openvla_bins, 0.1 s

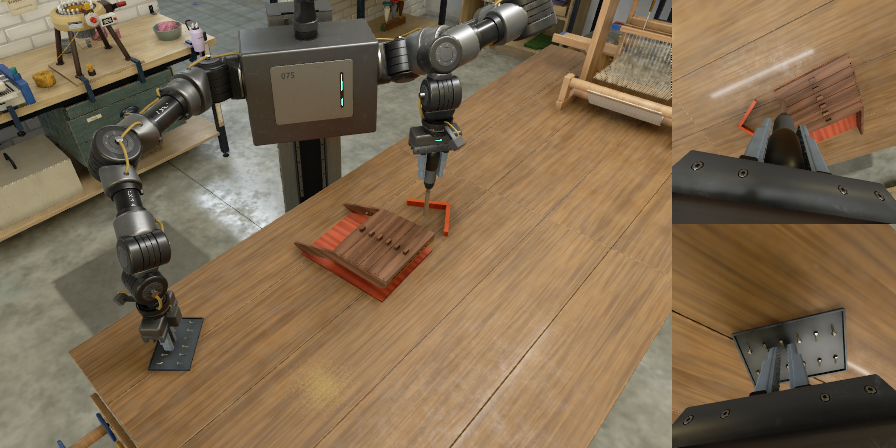R -389 275 1191, 3 75 66, 3 -66 75, 12. L 229 -125 1233, 2 75 67, -98 13 -11, 35. Base. Camera 1008, -3 -75 -66

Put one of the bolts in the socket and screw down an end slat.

128 128 128 128 128 128 28 128 128 128 128 128 128 57 128 128 128
